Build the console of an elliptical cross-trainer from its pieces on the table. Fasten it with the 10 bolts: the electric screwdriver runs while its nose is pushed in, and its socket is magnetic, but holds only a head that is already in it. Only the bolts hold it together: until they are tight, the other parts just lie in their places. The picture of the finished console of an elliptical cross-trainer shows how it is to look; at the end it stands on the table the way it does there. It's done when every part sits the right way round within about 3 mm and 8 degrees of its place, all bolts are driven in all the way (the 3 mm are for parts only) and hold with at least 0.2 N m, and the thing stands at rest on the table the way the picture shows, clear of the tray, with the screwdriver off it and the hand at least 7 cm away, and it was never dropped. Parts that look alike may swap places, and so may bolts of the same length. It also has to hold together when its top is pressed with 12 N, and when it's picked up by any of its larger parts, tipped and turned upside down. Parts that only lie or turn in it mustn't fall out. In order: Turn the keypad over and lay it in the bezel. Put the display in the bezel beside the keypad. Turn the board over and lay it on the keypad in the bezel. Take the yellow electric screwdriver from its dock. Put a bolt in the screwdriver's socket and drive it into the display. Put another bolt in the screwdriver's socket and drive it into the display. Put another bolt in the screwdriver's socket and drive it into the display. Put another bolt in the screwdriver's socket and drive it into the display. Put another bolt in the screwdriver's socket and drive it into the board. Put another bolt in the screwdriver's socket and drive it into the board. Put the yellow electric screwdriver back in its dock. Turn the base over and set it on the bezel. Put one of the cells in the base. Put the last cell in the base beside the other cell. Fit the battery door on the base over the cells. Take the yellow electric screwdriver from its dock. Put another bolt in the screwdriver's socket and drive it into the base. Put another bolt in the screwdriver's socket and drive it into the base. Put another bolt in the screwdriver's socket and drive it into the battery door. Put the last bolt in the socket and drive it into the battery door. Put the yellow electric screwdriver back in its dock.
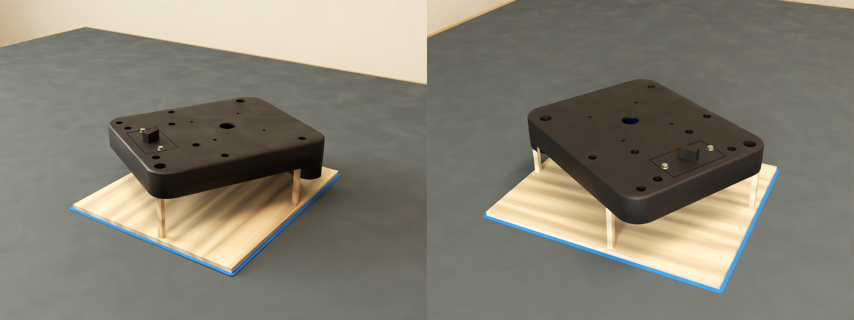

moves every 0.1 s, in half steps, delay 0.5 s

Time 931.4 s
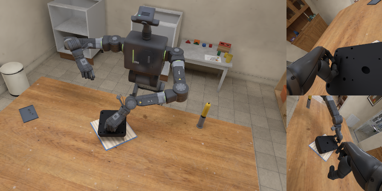C540 R423707534500600500569500428031t516516607i516578608m506544574r490540566l478539560e377689615 L464757472490599495580511560000t518464606i519446608m507455563r490457556l478458551e566700502

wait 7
Lt500495498
hold
hold
hold
hold
hold
hold
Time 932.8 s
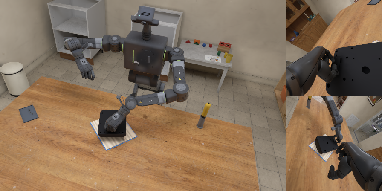C540 R423707534500600500569500428031t516516607i516578608m506544574r490540566l478539560e377689615 L464757472490599495580511560000t517464606i519446608m507455563r490457556l478458551e566700502

hold
hold
hold
hold
hold
hold
Lt501495498
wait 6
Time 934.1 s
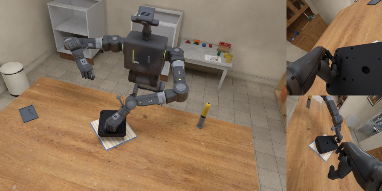C540 R423707534500600500569500428031t516516607i516578608m506544574r490540566l478539560e377689615 L464757472490599495580511560000t517464606i519446608m507455563r490457556l478458551e566700502

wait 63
L504498501499502498500
L506500498498506494500
L506500498498506492500
L504500499498504494500
hold
hold
hold
hold
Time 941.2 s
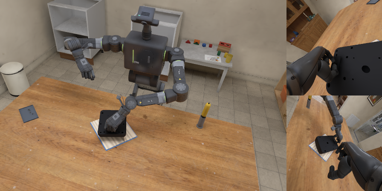C540 R423707534500600500569500428031t516516607i516578608m506544574r490540566l478539560e377689615 L465758472493600494581509558000t517464606i519446608m507455563r490457556l478458551e565699502

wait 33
L502500501499500504500
L500502500496500507500
L500504500497500509500
L500506500496500507500
L502506499498500507500
L502506501
